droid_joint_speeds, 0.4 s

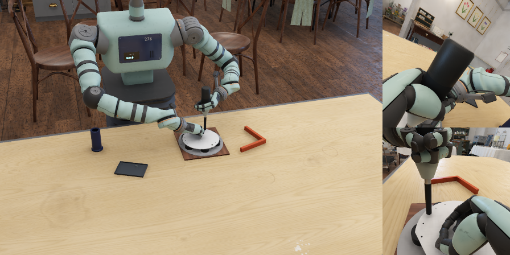R joints 73 16 -79 74 115 -39 14, 395 177 31, -56 32 -77, 50 87 0, 0, tips 15 33 90, 16 43 91, 6 36 59. L joints -8 46 0 128 112 -45 39, 367 181 148, -7 -97 -24, -100 6 5, 0, tips 15 -41 101, 19 -50 104, 4 -39 101. Torso joints 210. Base. Camera 1896 -301 1050, -81 25 -53, 28 96 2

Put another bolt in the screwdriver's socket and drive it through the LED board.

[0.00, -0.01, 0.01, -0.03, 0.01, -0.01, -0.01, 1.00, 0.000, 0.000, 0.000, 0.000, 0.000, 0.000, 0.000, 0.000, 0.000, 0.00, -0.02, -0.01, -0.03, 0.01, -0.01, -0.04, 1.00, 0.000, 0.000, 0.000, 0.000, 0.000, 0.000, 0.000, 0.000, 0.000, -0.001, 0.000, 0.000, 0.000]
